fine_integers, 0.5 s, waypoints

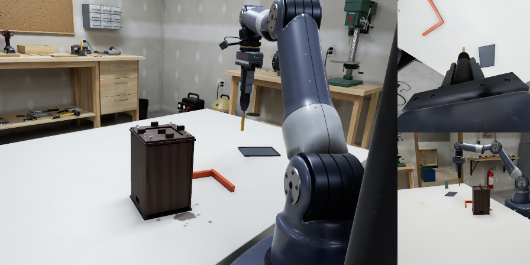R 494 -368 274, -1 0 -100, 85 -52 0, 33. Base. Camera -121 533 436, 64 -71 -29, -73 -68 6
49374,-36843,27381,-27408,-15312,88,3321,0,0,0

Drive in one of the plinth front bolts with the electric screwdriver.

49308,-36941,27493,-27431,-15327,46,0,-16,2359,0
